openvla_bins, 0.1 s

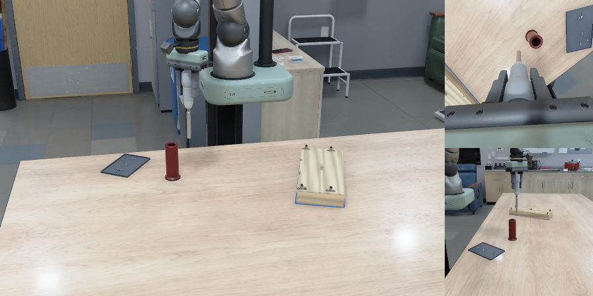R -98 -160 1634, 0 92 40, -87 -20 46, 35. Base. Camera 771, 0 -92 -39

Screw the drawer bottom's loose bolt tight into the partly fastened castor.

140 130 127 128 141 134 2 128 128 128
